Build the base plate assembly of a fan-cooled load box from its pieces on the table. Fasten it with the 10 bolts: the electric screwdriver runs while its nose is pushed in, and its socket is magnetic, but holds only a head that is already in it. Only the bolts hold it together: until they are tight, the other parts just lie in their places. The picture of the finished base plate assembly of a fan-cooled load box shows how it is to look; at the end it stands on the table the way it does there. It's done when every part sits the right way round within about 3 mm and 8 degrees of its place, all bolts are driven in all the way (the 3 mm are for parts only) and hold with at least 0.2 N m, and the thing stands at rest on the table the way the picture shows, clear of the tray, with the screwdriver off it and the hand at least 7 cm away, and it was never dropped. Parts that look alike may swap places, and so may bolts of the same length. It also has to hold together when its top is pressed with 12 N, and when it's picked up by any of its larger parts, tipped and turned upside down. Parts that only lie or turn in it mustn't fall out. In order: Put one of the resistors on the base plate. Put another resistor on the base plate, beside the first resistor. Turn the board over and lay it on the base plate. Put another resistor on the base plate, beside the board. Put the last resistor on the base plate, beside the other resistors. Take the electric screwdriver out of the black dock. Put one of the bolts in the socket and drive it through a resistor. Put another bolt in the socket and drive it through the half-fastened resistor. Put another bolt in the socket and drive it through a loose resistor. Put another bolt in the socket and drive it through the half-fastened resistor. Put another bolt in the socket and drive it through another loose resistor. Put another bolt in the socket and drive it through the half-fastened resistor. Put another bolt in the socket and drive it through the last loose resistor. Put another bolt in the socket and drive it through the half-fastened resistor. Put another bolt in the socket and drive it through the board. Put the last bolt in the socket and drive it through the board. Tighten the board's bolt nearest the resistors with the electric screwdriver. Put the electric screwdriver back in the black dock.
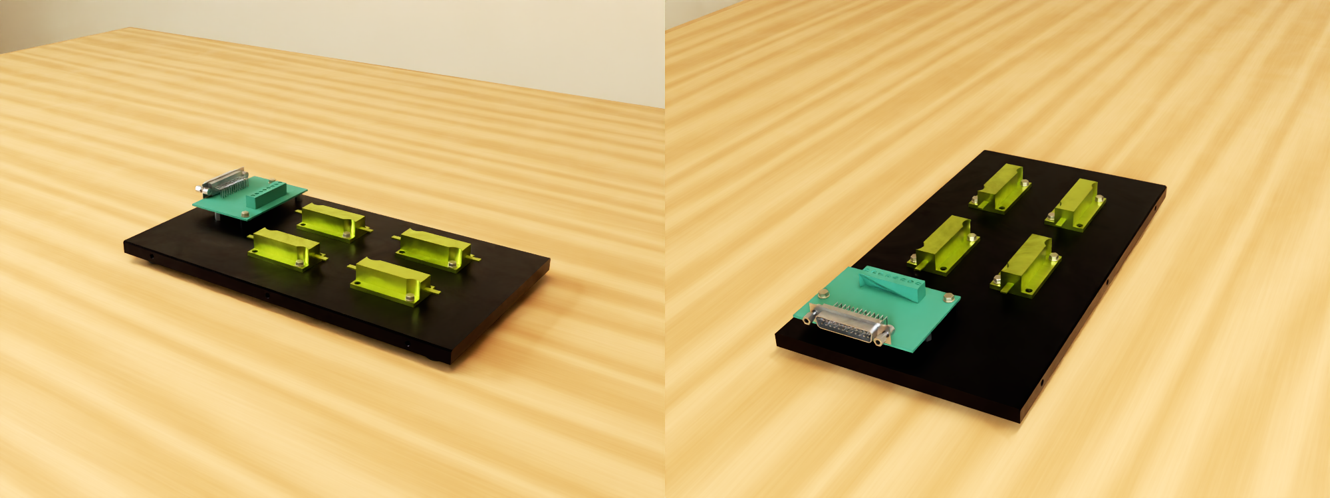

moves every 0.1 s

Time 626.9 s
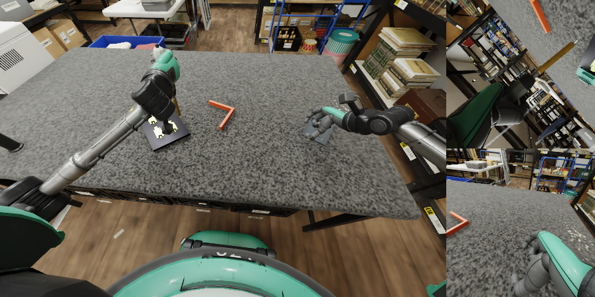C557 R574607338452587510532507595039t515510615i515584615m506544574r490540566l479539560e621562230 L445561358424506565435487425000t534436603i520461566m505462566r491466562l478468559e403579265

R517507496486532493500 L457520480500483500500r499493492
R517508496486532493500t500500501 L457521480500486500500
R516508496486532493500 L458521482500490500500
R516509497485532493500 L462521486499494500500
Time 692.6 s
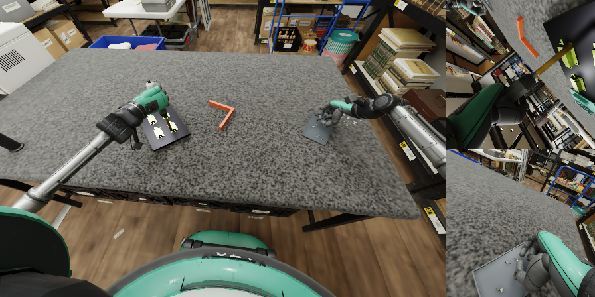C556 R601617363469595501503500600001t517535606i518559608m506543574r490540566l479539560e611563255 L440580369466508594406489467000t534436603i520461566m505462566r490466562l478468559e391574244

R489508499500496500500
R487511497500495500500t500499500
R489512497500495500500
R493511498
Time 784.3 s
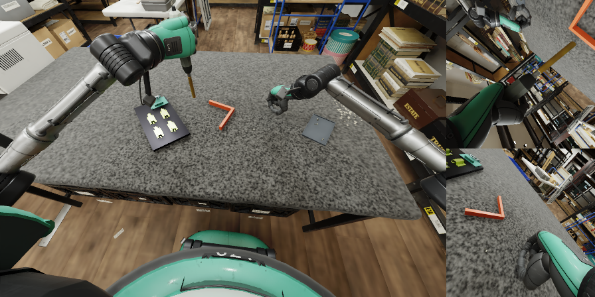C557 R548607359500600500459500591000t518542606i519552607m507545563r490543556l478542551e603563265 L471544368483505598402490483000t534436603i520460566m506461566r491466562l478467559e394565269

hold
Li501492492m500493493
hold
Lm499493493
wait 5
Ll499491489
hold
R499501498499499499500t501509495i502492496m500499502r500499501l501499501
R497504496498498499500t502515490i503487491m500500502
R494506495497497499500t501513492i502489493m500500502r500499502l501499502
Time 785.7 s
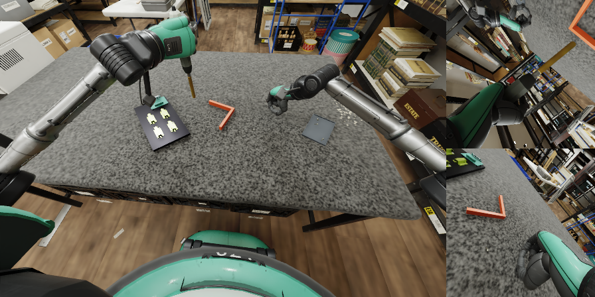C557 R548608359501600499458501591000t518542606i519552607m507545564r490542557l478541552e602563266 L471544368483505598402490483000t534436603i520460566m505462566r491466562l478467559e394565269

R493507494497497499500t500507496i501494497m500501504r500499504l501498503
R494506494497497498500t499495499i499505500m500499507l501498505
R495506495497497498500t499490501i498510501m500499505r500498507l500499503
R496505496t500493501i499507501l500500502
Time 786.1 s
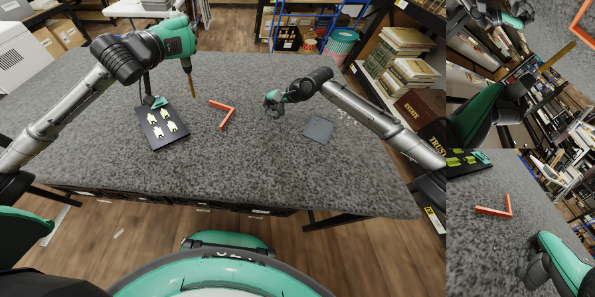C557 R545610356503600495454506588000t517539605i519555607m507544570r490541562l479539556e601563267 L471544368483505598402490483000t534436603i520460566m505462566r491466562l478467559e394565269

R496504497499498499500t500493502i499506501m499500502l500500502
R495505496498498499500t500496500i499504500r500500502
R494507495497497499500t499493500i499506500m500500502l500500502
R492510492496496498500t500495500m500500502l500500502 Lm500493492
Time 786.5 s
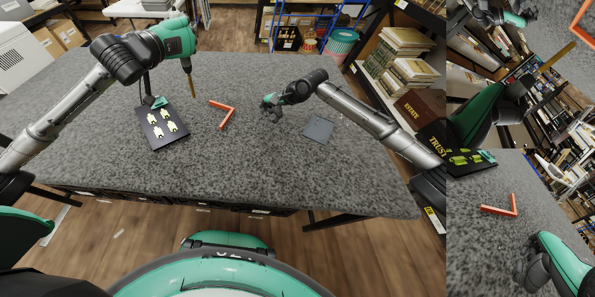C557 R543613355504600492451509587007t517531606i518563608m506544572r490540566l479539558e600564268 L471544368483505598402490483000t534436603i520460566m505462566r491466562l478467559e394565269

R490514489496495497500t500494501i500505500
R488517488496495497500t500496500i500504500m500500502
R487519488496495498500t499492500i499509500
R489517491497496499500t498489502i498513502 Li500492492m500493493r498493493
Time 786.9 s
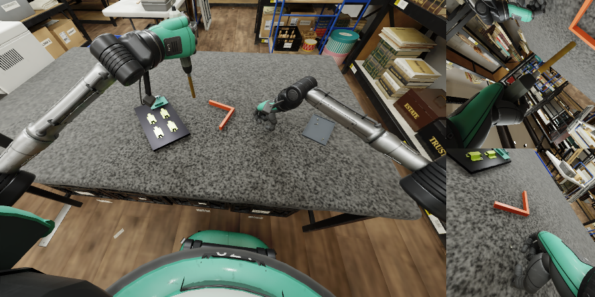C557 R539619350509599487446516582017t517525607i517569608m506544574r490540566l478539559e597566268 L471544368483505598402490483000t534436603i520460566m505462566r491466562l478467559e394565269

R492515494498498499500t497485508i498513507
R495510497t498489508i499509507 Ll500491488
R497506499i499505506 Lr499493493
R499502499t500497502 Li501492492
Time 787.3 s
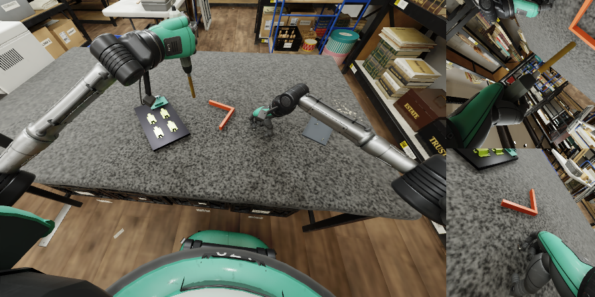C557 R537624349510598485444518581038t514510615i515583615m506544574r490540566l478539559e595568269 L471544368483505598402490483000t534436603i520460566m505462566r490466561l478467559e394565269

R499501498t500499501i500501501
R500500495
R501500493 Lr500493493
R501499491
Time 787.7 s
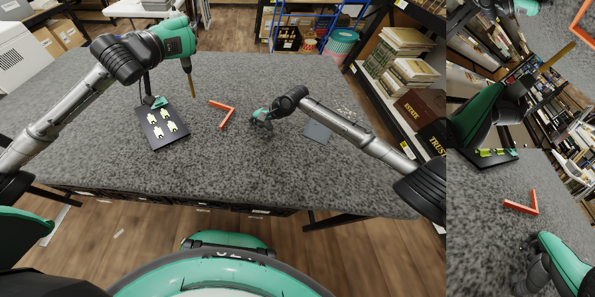C557 R537624347510598485444518581040t515509616i515584616m506544574r490540566l478539559e596568268 L471544368483505598402490483000t534436603i520460566m506462566r490466561l478467558e394565269

R500499490
R499500490
R498500491 Li501492492
R496499492
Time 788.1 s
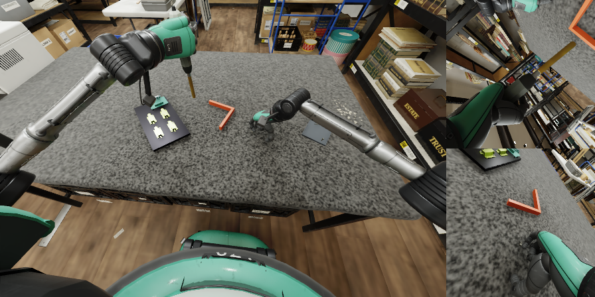C557 R536624344510598485445518581040t515509616i515584616m506544574r490540566l478539559e598568266 L471544368483505598402490483000t534436603i520460566m506462566r491466561l478467558e394565269

R494499493
R492499495
R491499496
R490499497
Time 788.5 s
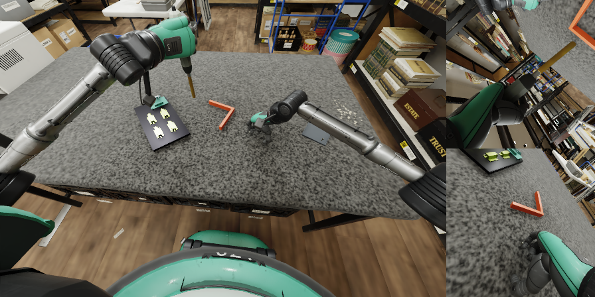C557 R534624342510598485445518581040t515509616i515584616m506544574r490540566l478539559e598569265 L471544368483505598402490483000t534436603i520460566m506462566r491466561l478467558e394565269

R491500499
R493498500
R497496501t501500499i500499499
R499492501501500501500t501503497i500499500
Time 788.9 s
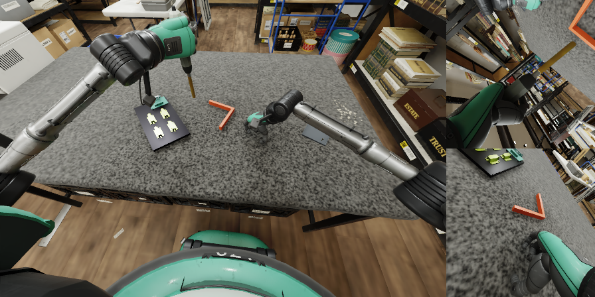C557 R531624341510598485445518581039t515509616i515584616m506544574r490540566l478539559e597569266 L471544368483505598402490483000t534436603i520460566m506462566r491466561l478467558e394565269

R500491503502500501500t501508499i501492499m500500499r500500499l501500499
R500491506503499502500t501515498i502485497m500500497r500500497l501500497
R500492509504499503500t502523496i503476493
R500494510505498504500i502483494m500500497r500500497 Lm499492494r499493493
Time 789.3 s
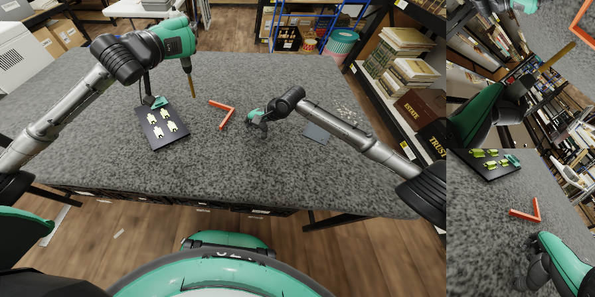C557 R531620344507599489443513581018t516523613i517569613m506544572r490540564l479539557e597569267 L471544368483505598402490483000t534436603i520460566m506462566r491466561l478467558e394565269

R500498511506498505500t502519490i503484489m500500497r500500497l500500498
R500501513504498508500t501512488i502491490m500500497r500500497l501500498
R500502517500498512500t502511488i502491490m500500497r500500497l501501498
R501502519495497514500t502506494i501495497m500500497r500500497l500501498
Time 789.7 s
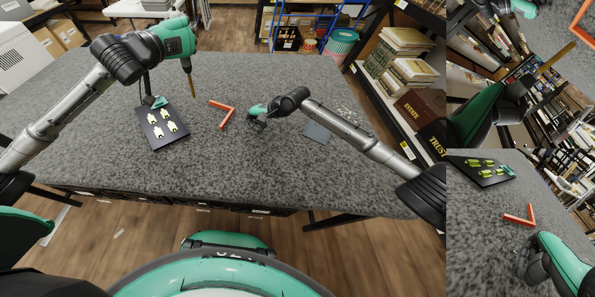C557 R530620350497600493440503580000t518541602i520554602m506544568r490540561l479539555e597570266 L471544368483505598402490483000t534436603i520460566m505461566r490466562l478467559e394565269

R501504521492497515500t502509496i502491498m500500497l500500498 Lm500493493
R500503518491498514500t502511496i502490498m500500497r500501497l500500498 Ll499491489
R499503513493498512500t501511495m500500497l500501498
R500501507496499508500t499493503i499506504m500499509r499502506l500499507 Li502492492
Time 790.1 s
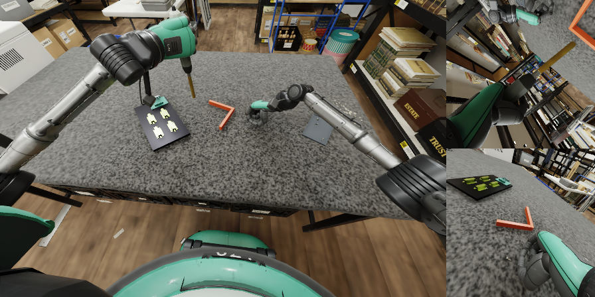C557 R529622356478596482437501577000t518542604i519553604m507544565r490541558l479540552e590570271 L471544368483505598402490483000t534436603i520460566m505462566r490466562l477467559e394565269

Rr500500508 Lm500493493
hold
Rm500500502r500499503l500500502 Li501492492
Rm500501500 Ll500491489
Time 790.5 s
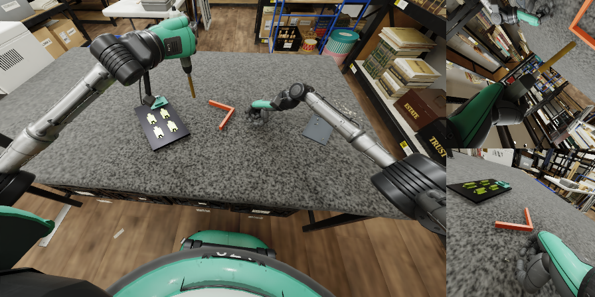C557 R529622357476595480437500577001t517535606i518559608m507543574r490540566l479539560e589570271 L471544368483505598402490483000t535436603i521460566m505462566r490466562l478467559e394565269

hold
hold
hold
Li500492492m500493493l500492489
hold
hold
hold
hold
Ll501493489
hold
hold
Ll500493489
hold
hold
hold
hold
hold
hold
hold
hold
hold
hold
Li501492492
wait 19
Li501492493
hold
R498501498
R496503496499501500500
R493507492499502500500e503501497
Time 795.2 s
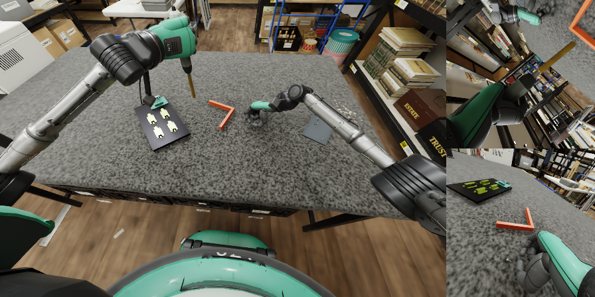C557 R528623356475595480437500578001t517535606i518559608m507544574r490540566l479539560e589571271 L471544368483505598402490483000t534436603i520460566m505462566r490466562l478467559e394565269

R491510489500502499500
R492511489501502499500
R495511493 Li501492492
R498509497
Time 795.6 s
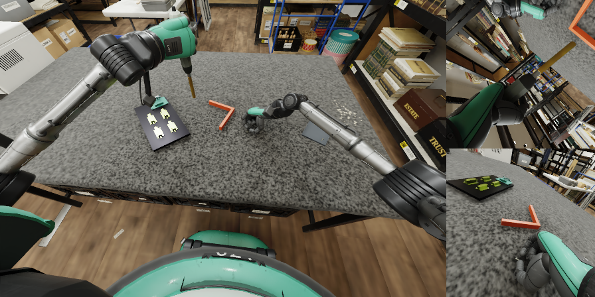C557 R526627353476595481439500579001t517535606i518559608m507544574r490540566l479539560e590572269 L471544368483505598402490483000t534436603i520460566m505462566r490466562l478467559e394565269

R498506499
hold
R500501500
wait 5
R500500498
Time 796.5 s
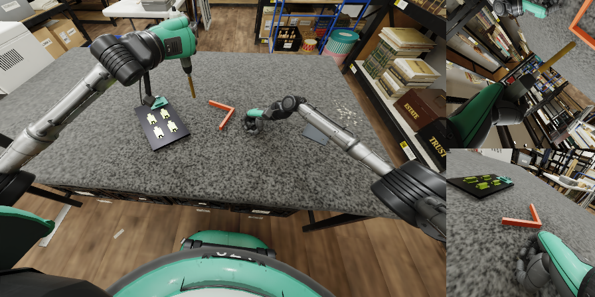C557 R525629353476595481439500579001t517535606i518559608m507544574r490540566l479539560e589573269 L471544368483505598402490483000t534436603i520460566m505462566r490466562l478467559e394565269

R500501498
hold
R500501499
hold
R500502499
Rt500503499i500498499m500500499r500500499l500500499
R500501499t500504499i500496499m500500497r500500497l501500497
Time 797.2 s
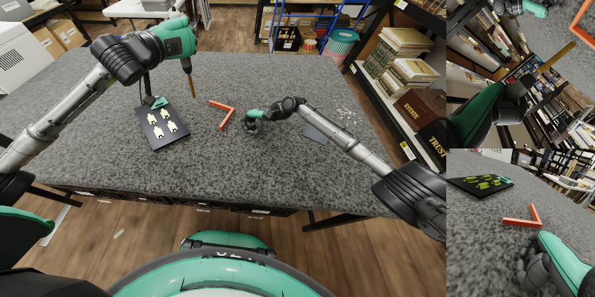C557 R525629352476595481439500579000t518536605i519558607m507544573r490540565l479539559e590573269 L471544368483504598402490483000t534436603i520460566m505462566r490466562l478467559e394565269

R500501499499500500500
Rm500500497r500500497
Rm500500497r500500497l500500497 Lm500493492
Rt500501500m500500497
